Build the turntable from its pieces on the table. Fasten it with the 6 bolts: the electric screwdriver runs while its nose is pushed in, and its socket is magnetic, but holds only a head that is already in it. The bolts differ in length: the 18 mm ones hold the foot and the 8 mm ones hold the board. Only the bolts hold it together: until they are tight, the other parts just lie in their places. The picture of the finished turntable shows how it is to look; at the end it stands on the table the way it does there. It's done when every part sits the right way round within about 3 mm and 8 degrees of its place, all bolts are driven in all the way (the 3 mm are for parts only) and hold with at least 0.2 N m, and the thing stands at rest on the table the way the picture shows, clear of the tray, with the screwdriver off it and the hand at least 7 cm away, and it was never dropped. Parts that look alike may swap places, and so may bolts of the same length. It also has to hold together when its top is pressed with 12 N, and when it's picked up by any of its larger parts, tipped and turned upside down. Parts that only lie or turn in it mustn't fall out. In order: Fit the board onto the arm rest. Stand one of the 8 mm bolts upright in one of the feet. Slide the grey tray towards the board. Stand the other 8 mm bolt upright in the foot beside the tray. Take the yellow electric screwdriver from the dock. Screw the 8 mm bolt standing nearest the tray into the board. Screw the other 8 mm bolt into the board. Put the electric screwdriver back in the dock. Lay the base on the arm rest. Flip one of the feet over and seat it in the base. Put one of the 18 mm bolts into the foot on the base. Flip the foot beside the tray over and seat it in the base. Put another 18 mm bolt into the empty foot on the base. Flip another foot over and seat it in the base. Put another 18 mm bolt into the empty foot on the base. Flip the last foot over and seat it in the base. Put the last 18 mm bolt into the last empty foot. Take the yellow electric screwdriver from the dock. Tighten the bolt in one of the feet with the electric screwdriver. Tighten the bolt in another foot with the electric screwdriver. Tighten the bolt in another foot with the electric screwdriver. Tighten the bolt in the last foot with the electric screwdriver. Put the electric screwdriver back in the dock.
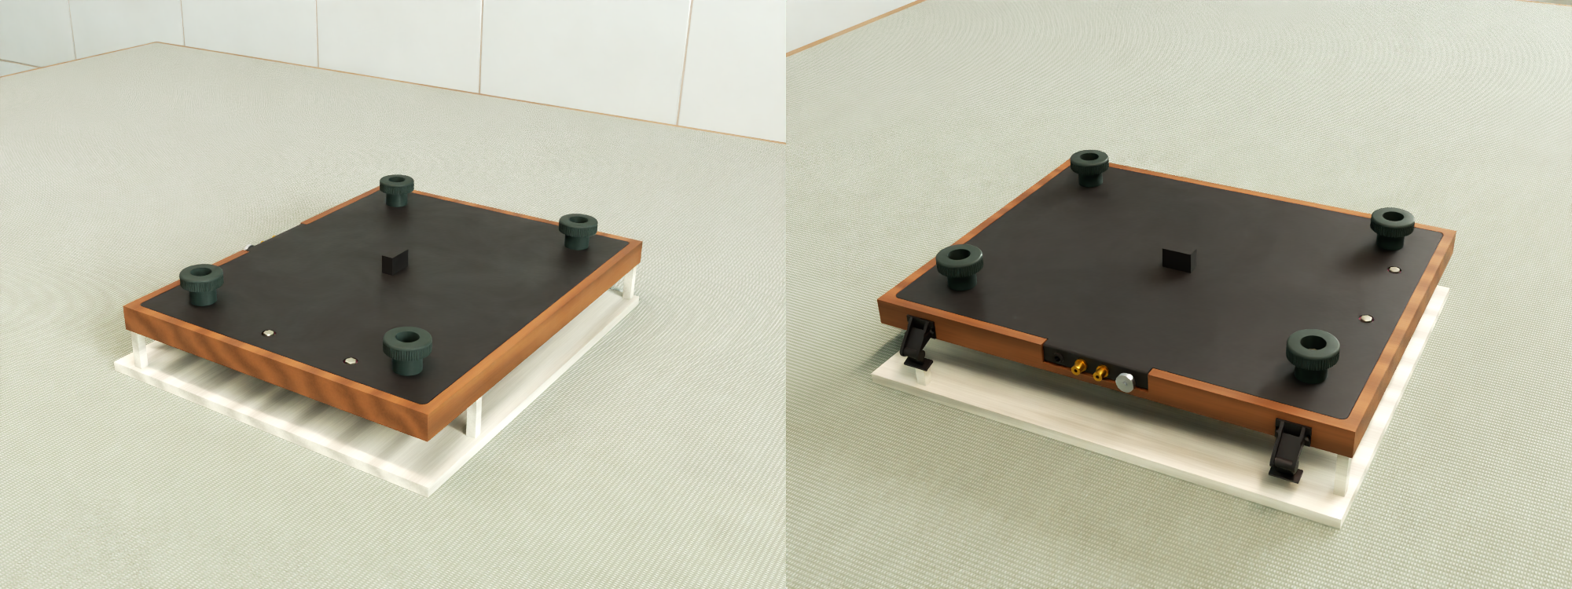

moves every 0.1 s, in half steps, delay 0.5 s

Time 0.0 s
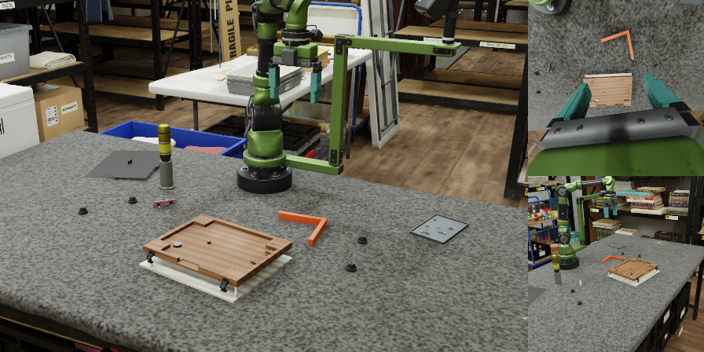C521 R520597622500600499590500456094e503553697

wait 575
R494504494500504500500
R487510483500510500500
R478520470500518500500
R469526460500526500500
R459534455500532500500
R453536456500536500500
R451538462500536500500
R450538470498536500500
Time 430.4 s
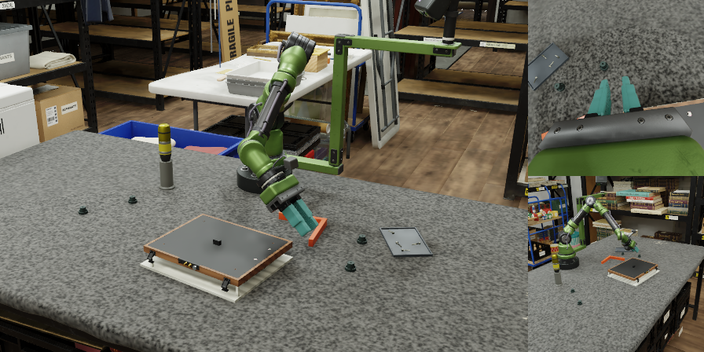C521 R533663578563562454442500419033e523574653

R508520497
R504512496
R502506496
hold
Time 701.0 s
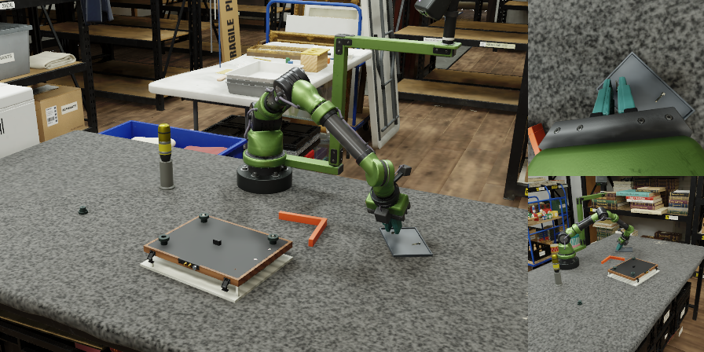C521 R585680618531582548584500446013e518593636

R488492479530500480500
R489494481525500484500
R491496485519500487500
R497498492513500491500
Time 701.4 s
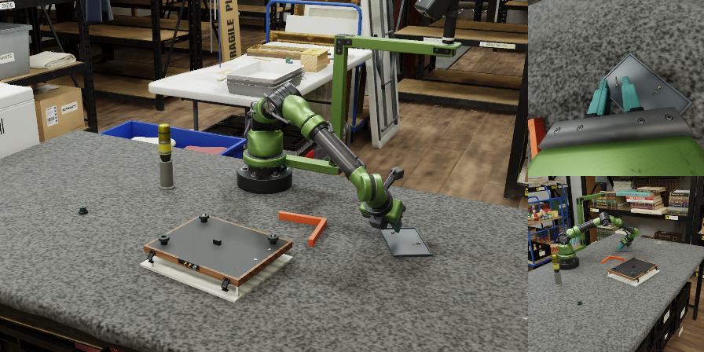C521 R583677614542566563584500445026e513604630

R498498496508500495500
R498500498506500496500
hold
R500500500502500500500
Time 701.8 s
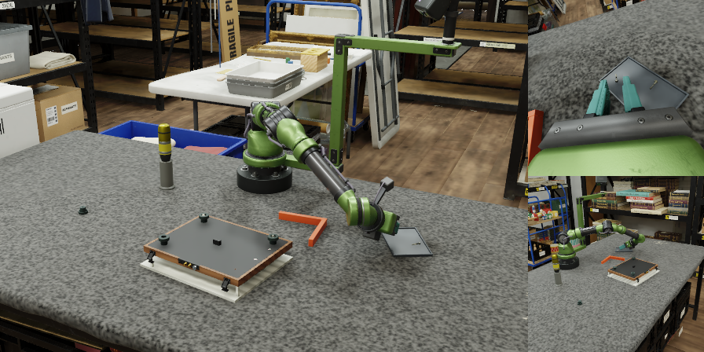C521 R581675610548547574584500445026e513617627

hold
R500500500
hold
hold
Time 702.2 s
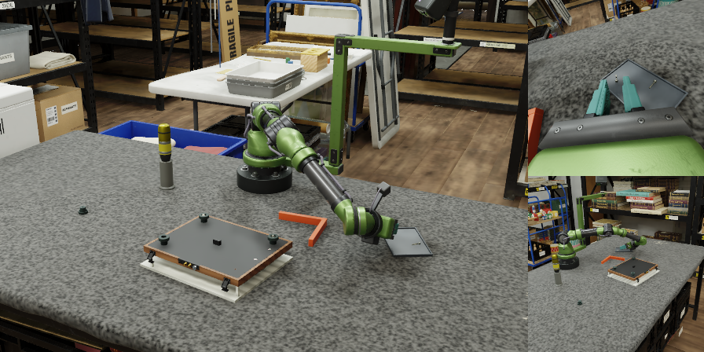C521 R580675610550542576584500445026e513620626

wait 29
R504502504500500498486
R511506515
R516510525500502500500
R520514532
R518516529
R512516521
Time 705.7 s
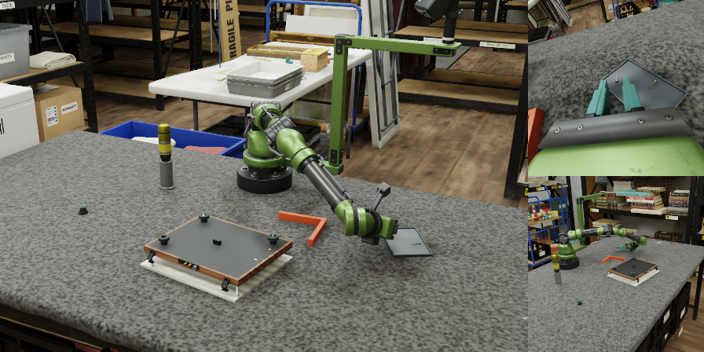C521 R580675610550542576584500445026e513620626

R505512512
R502508506
R502506502
hold
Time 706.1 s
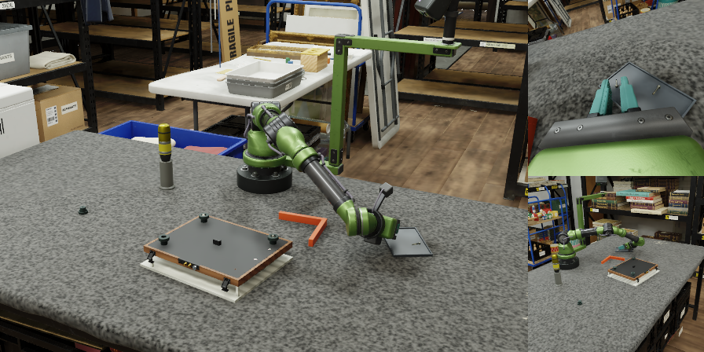C521 R584678615551542576583500445012e512618627

R500504500
R500502500500500500488
hold
hold
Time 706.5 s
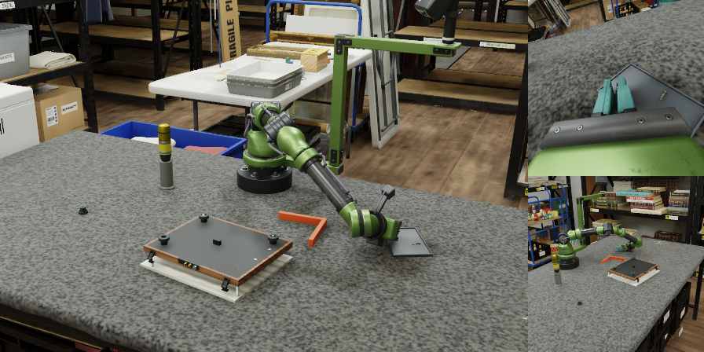C521 R585680618551542576583500445012e512618627

hold
hold
hold
hold
hold
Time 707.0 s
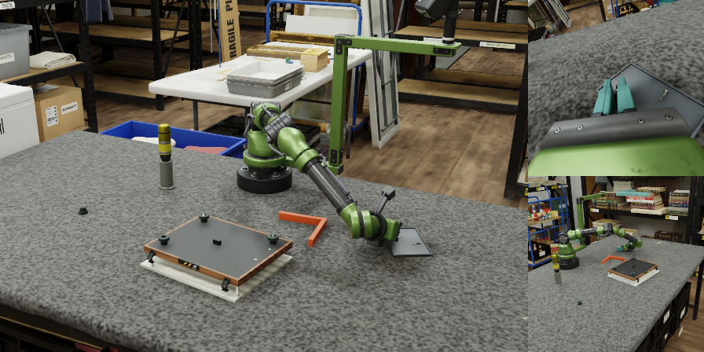C521 R585680618551541576583500445012e513618626

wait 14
R498492500
R496476498
R483458493496498504500
R463446489489496507500
R441442481485494509500
R423444478481490513500
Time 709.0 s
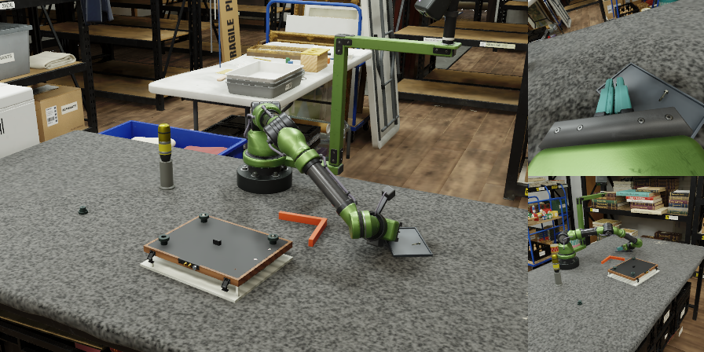C521 R585680618551541576583500445006e512618627

R410450473477488514500
R404458469475488516500
R402468464473486516500
R405476461473486514500
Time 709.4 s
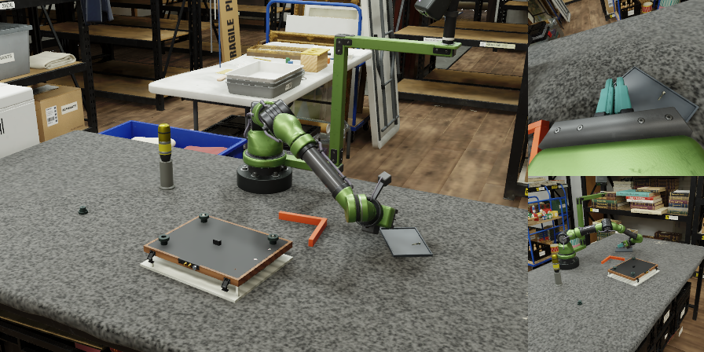C521 R578670615547549573584499446006e508607629

R417484464475488512500
R432492469479490510500e479480512
R450498476483492509500
R461500481487494507500
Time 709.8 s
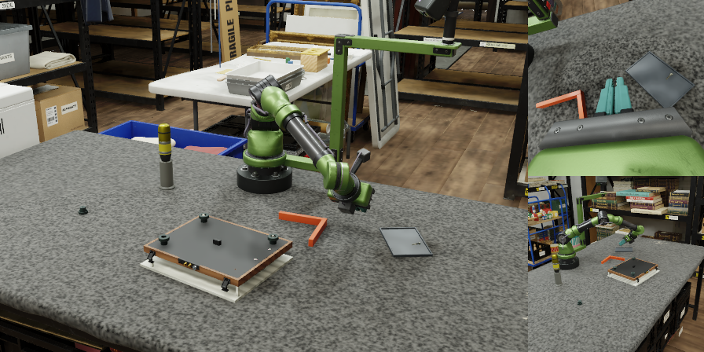C521 R558660609535567566589500454006e502594634

R461500481488494505500
R450500478483494507500
R432500473479492508500
R414500469473490510500
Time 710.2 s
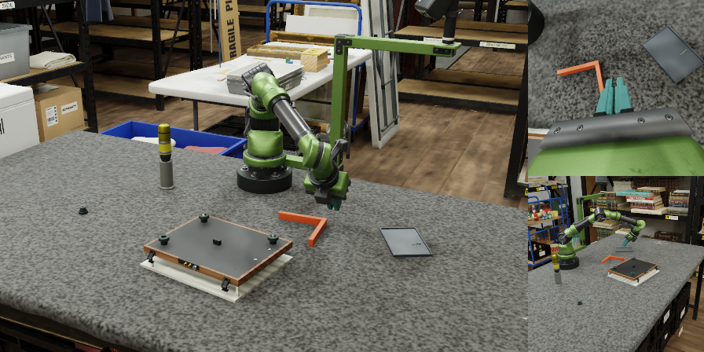C521 R543658602525579557592500460006e498589637

R400500468471488510500
R394500472469488510500
R397500478471488510500
R407500485475490508500
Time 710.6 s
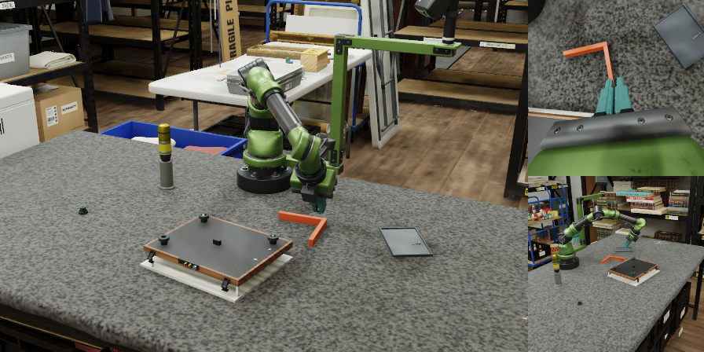C521 R532658597518586548594500465006e495586639

R425500488479492506500
R442500494486494505500
R454498497490496503500
R456500499490496503500
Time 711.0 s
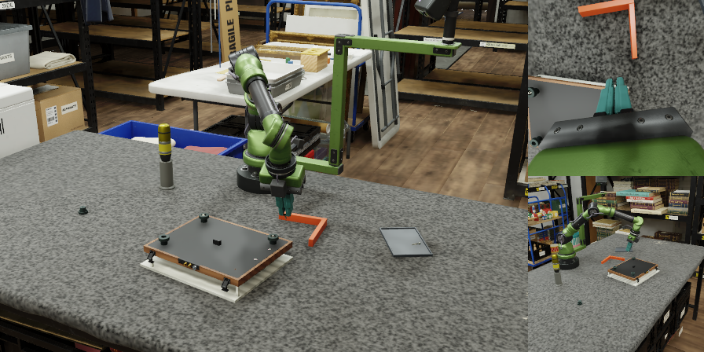C521 R510658591508595529596500473006e488578647

R444500496486494503500e474488526
R426500492482492503500
R408498491478492504500
R399498488474490504500
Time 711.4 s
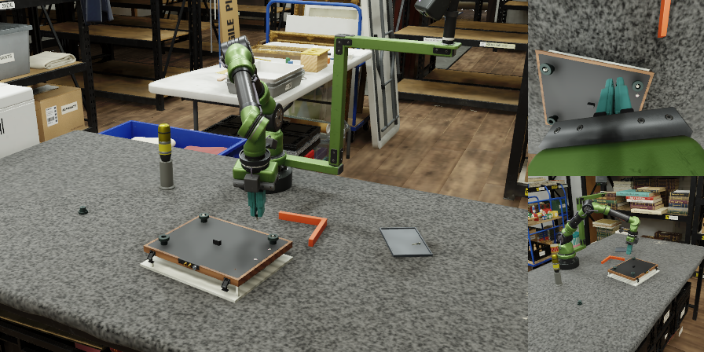C521 R496658590503598518598501478006e483574652

R395498484472490504500
R393496480470490504500
R395494478470490504500
R401492478472490504500
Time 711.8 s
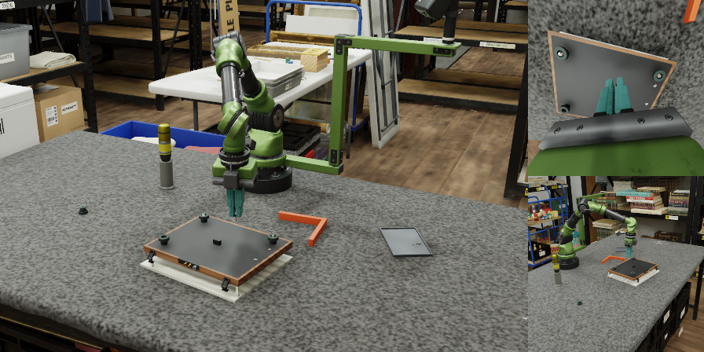C521 R480657589500600505599501483006e477571658

R419498482478490502500
R441510487482492503500
R465518491488496501500
R486522495
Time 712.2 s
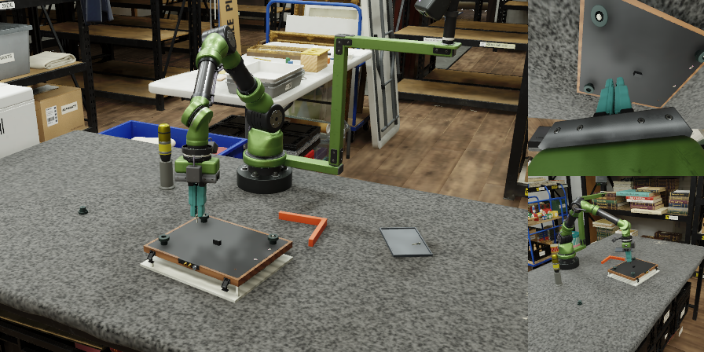C521 R458657585498599483600500491006e469570665

R498518498
R500514502
R500510502
hold
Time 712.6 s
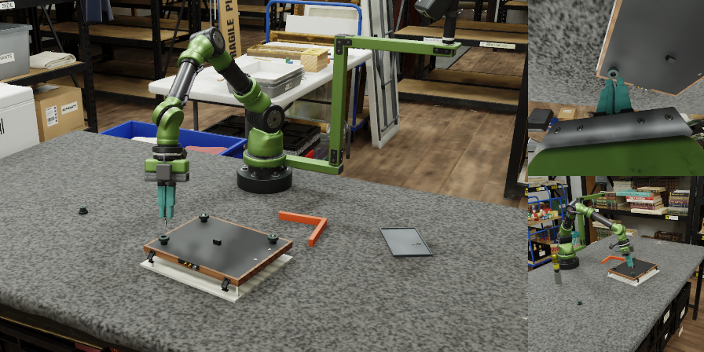C521 R444658582498595470600501497006e462573668

R502504500
hold
hold
hold
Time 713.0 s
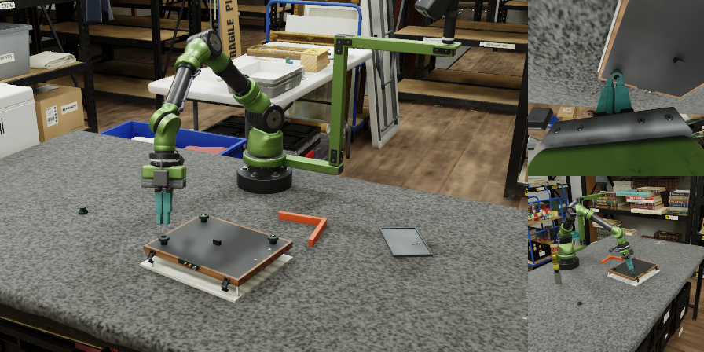C521 R444661582498595469600501497006e462574668

hold
hold
hold
hold
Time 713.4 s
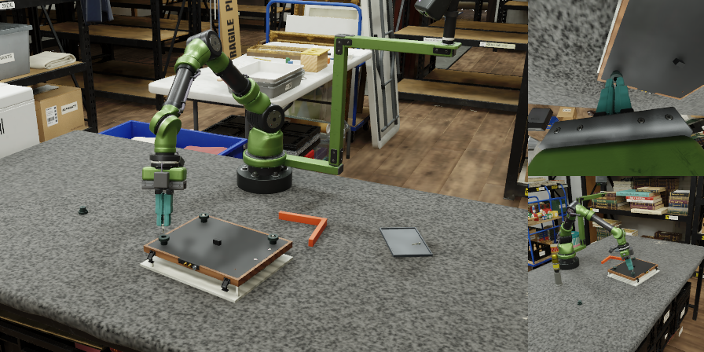C521 R444662582498595470600501496006e462574668

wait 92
R500502500
R500506502
R500510502
R500512500
R500514498
R500512500
R500510500
R500508500
R500506500
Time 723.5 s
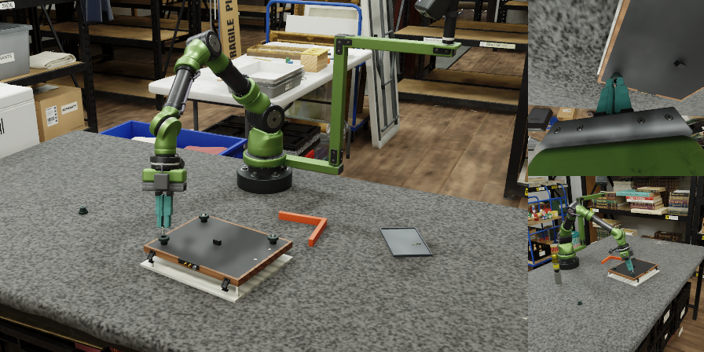C521 R444664582498595470600501497006e461574667

R500504500
R500504500
hold
R500504500
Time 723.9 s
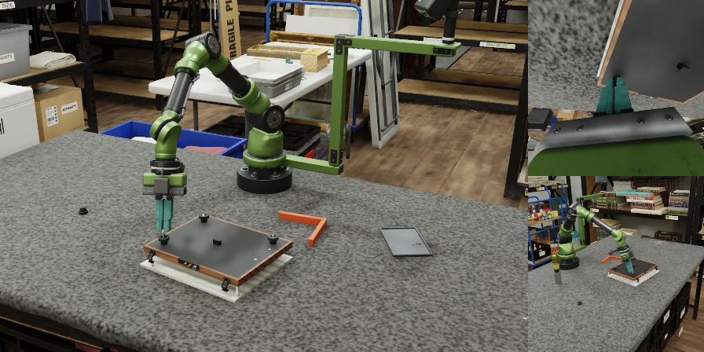C521 R444666582498595470600501496006e461575666

R500504500
hold
R500502500
hold
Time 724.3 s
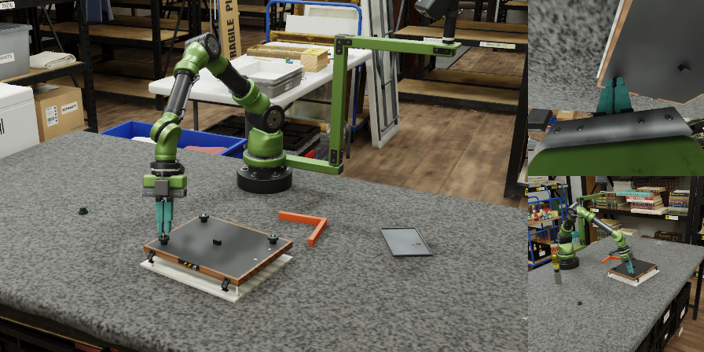C521 R444667582498595470600501497006e461575666

hold
hold
hold
hold
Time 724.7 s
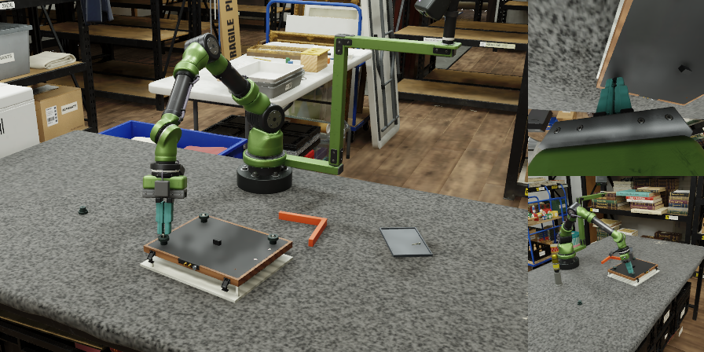C521 R444667582498595470600501497006e460576666

hold
hold
hold
R500498500
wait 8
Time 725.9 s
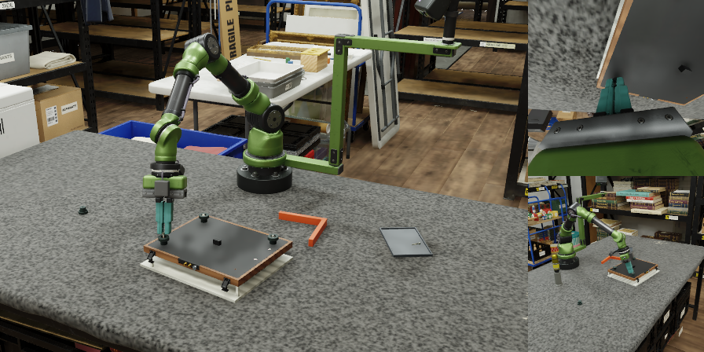C521 R444667582498595470600501497006e460576666

R500500500500500500520
hold
hold
hold
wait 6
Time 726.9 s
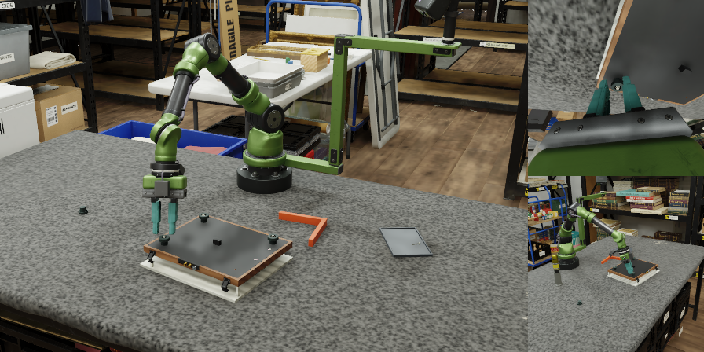C521 R444667582498595470600501497026e460576666

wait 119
R500498498500504500500e496502502
R498496496500514500500
R498494496498526500513
R498494494498532500500
R498498494498536500500
R496498494498538502500
R496500494498538502500
R498500494498538502500
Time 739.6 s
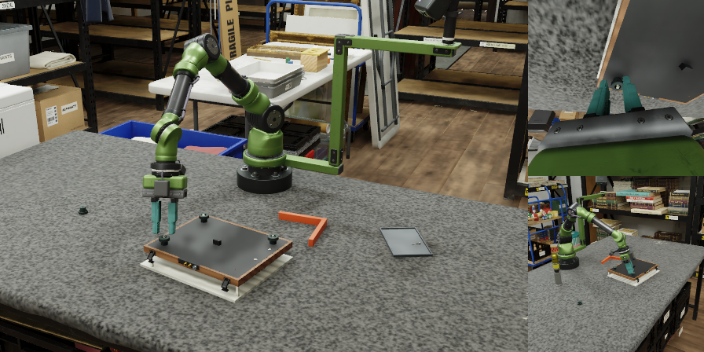C521 R444667581496595470599501490026e462575666

R498500494498538502500
R498502494498536502500
R498508496498530500500
R498516498498518500500
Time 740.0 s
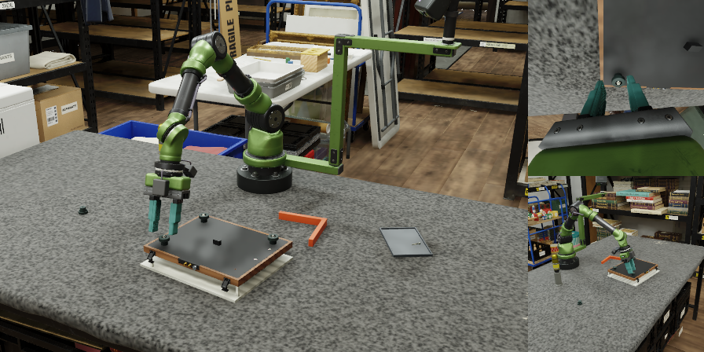C521 R443666580487595470593501463039e467573663

R498518500
R500516500500502500500
R500510500
R500506500
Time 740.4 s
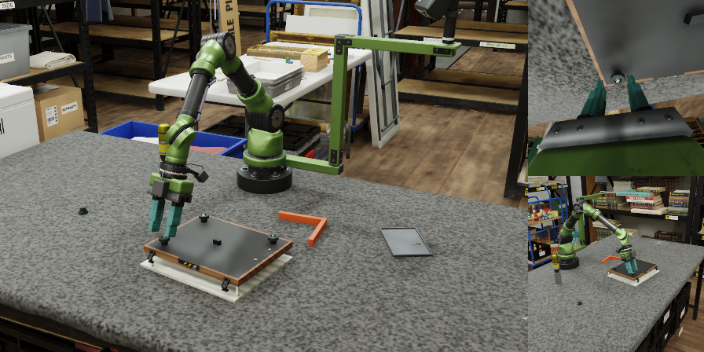C521 R443666579479594473580501440039e473573659

R500504500
hold
hold
hold
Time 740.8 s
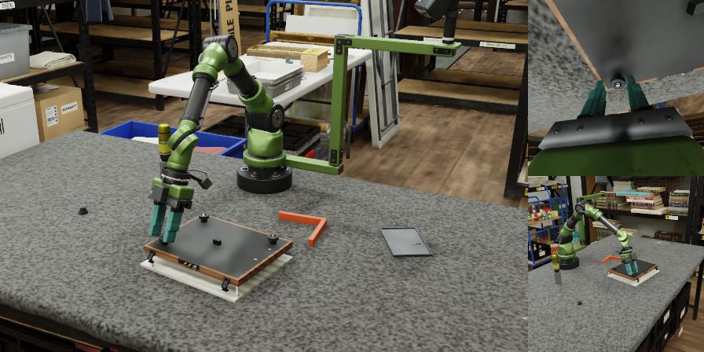C521 R443670579477594474576500435039e473574657

hold
hold
hold
hold
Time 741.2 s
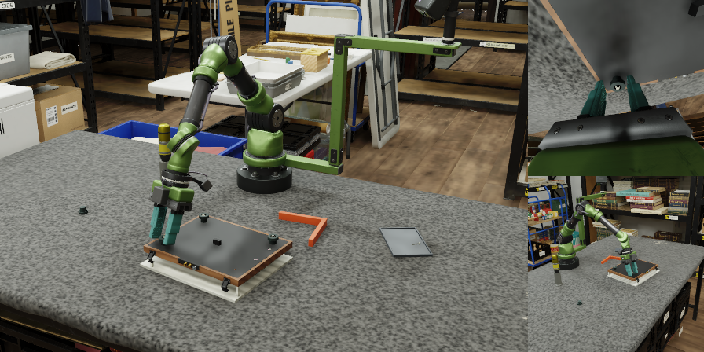C521 R443670578477594474576500435039e473575657

hold
hold
hold
hold
hold
R500500500500500500489
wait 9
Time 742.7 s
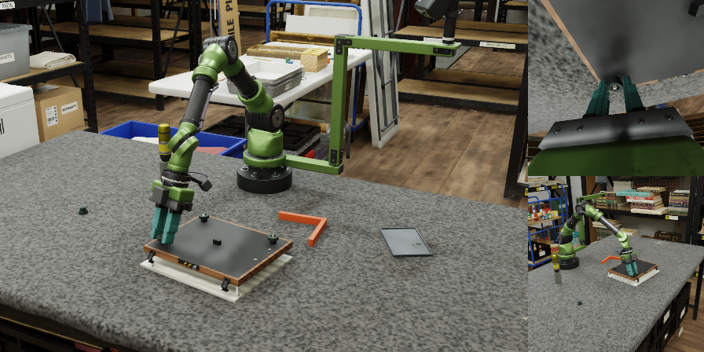C521 R443670578477594474576500435028e473575657

hold
hold
R500500500500500500510
hold
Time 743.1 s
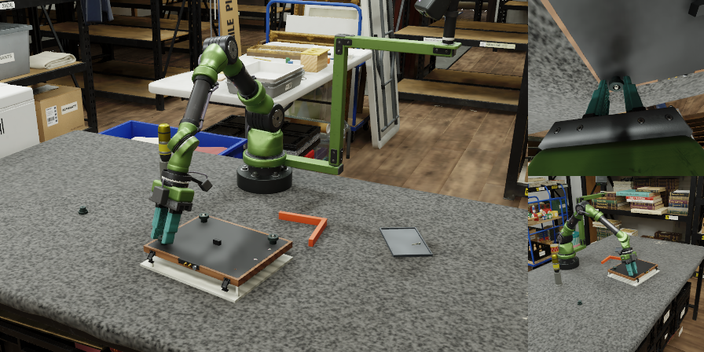C521 R443670579477594474576500435028e473575657

hold
hold
hold
hold
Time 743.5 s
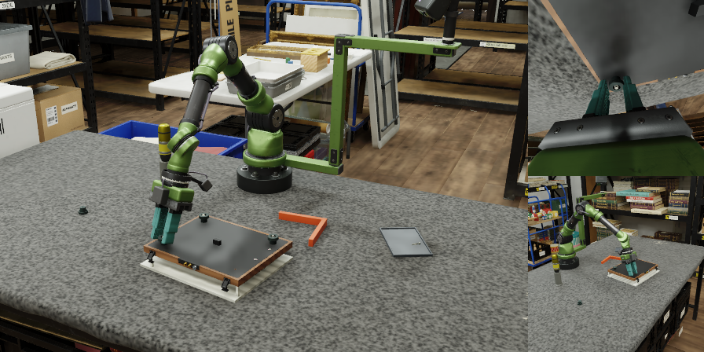C521 R443670579477594474576500435028e473575657

hold
hold
hold
hold
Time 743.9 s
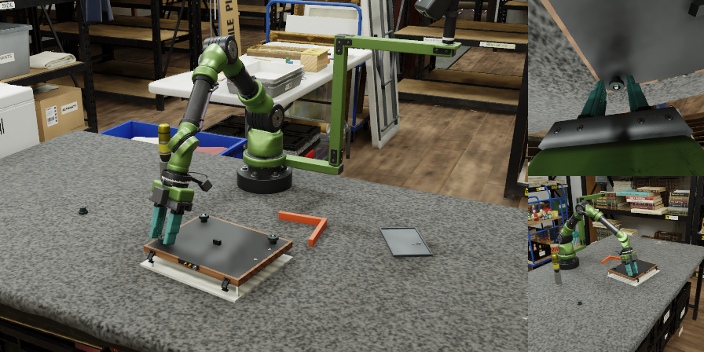C521 R443670579477594474576500435038e473575657

hold
hold
hold
hold
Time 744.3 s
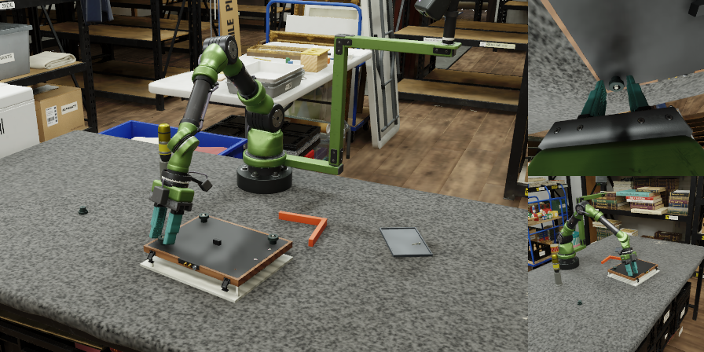C521 R443670579477594474576500435038e473575657

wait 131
R500496502
R498484506502498498500
R491474511506494496500
R478474522513486491500
R467482534517480485500
R461488541521476484500
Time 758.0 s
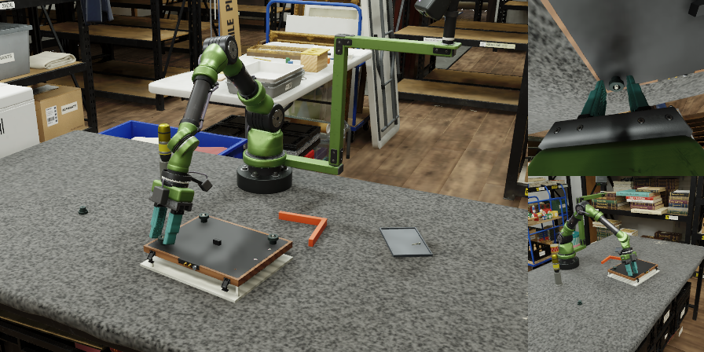C521 R443670579477594474576500435038e473574657

R461492543523474486500
R459494541525474488500
R459496541525474488500
R459496541527474488500
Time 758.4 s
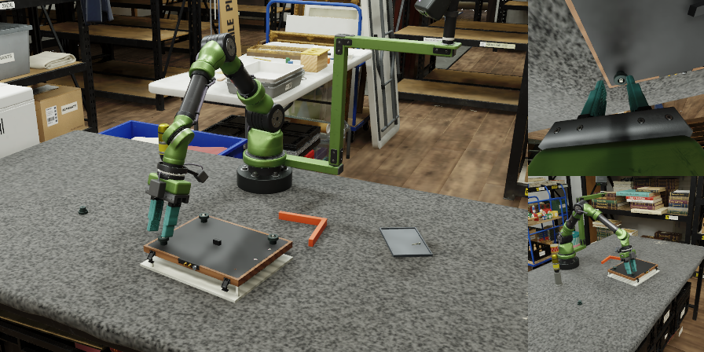C521 R440665582483596479581501441038e468574661

R459498543527474490500
R461498541527474492500
R461496541527474494500
R461496539529476494500
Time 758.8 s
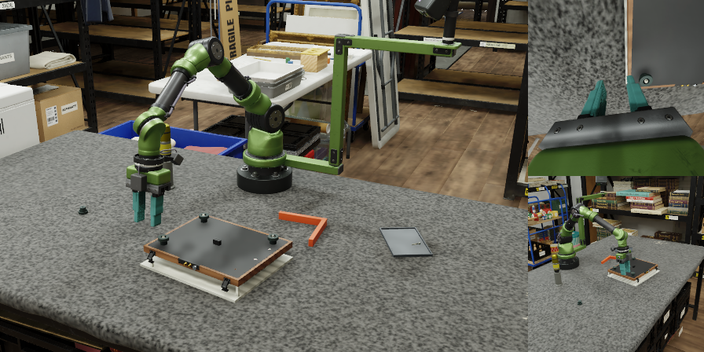C521 R431664591496600494590501457038e461579661

R461498537529476494500
R465500533524478496500
R470498530520482500500
R474498526518484499500
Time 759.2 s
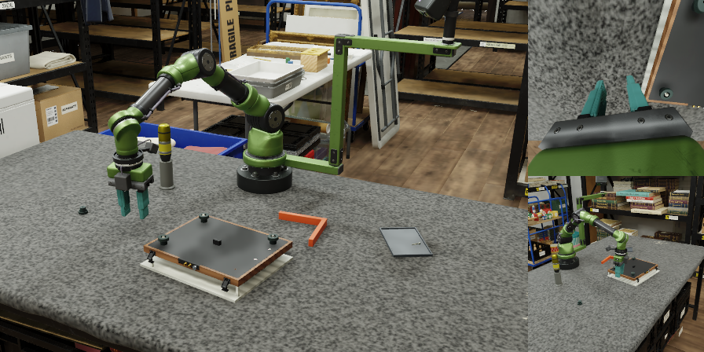C521 R422663600503599514597501475038e457586657

R474500526518484499500
R468500532520480502500
R463500537524476502500
R461500539528476502500
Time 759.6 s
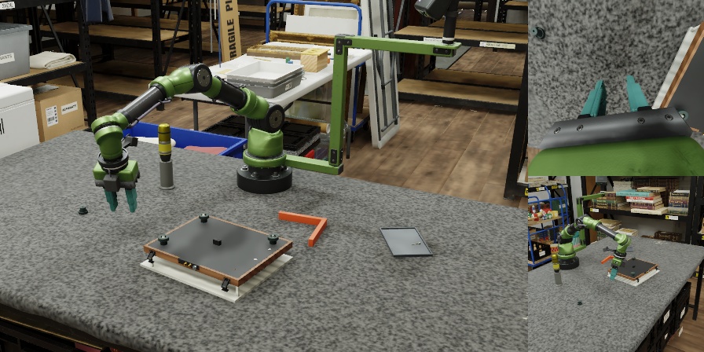C521 R414662608502594533600500491038e455594652

R459500539530476504500
R459502537528474506500
R459502535528474506505
R461504539527474508500
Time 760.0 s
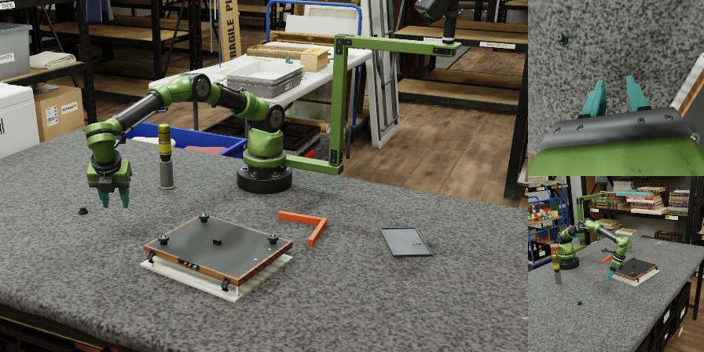C521 R409662614498590544600501503038e455597650

R461504539527474510500
R461506539525476510500e498492506
R461512539525476510497
R461516539525474512500
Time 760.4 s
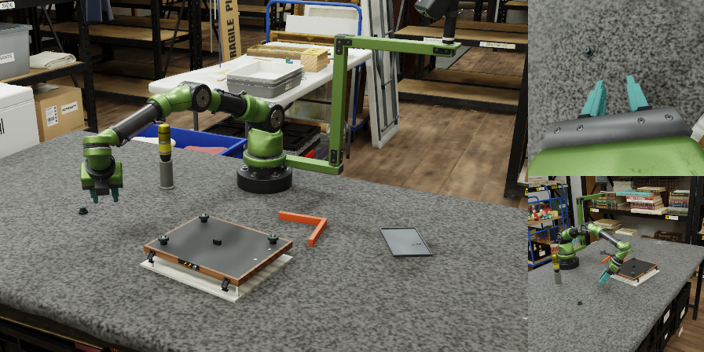C521 R399662623484577562597501524038e456603646

R463518537523476514500
R469526532517482511507
R476532524510488507500
R487530515
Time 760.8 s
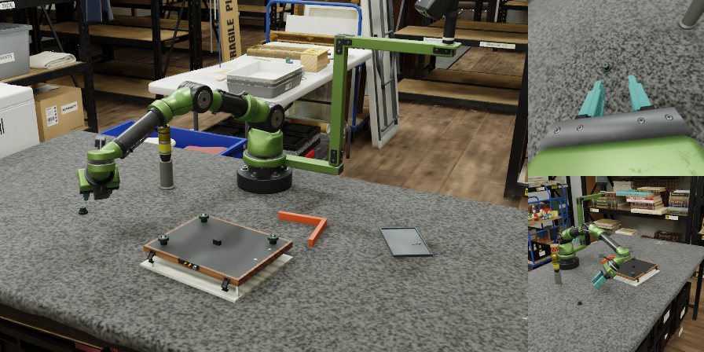C521 R391664631467562571591500541043e456602647

R493522508
R498516502500500500500
R500510500
R500504500
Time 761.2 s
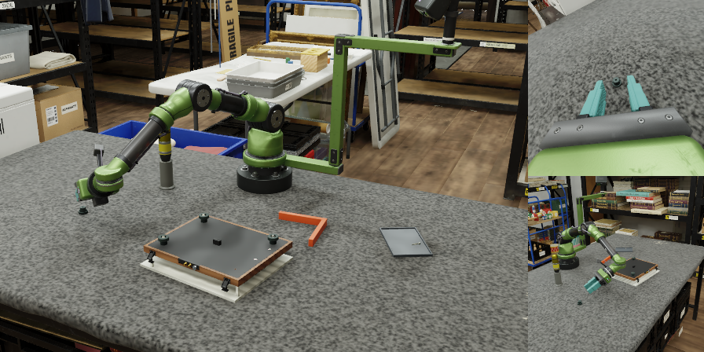C521 R384669639451548573583500555040e455602647

R500502500
hold
hold
hold
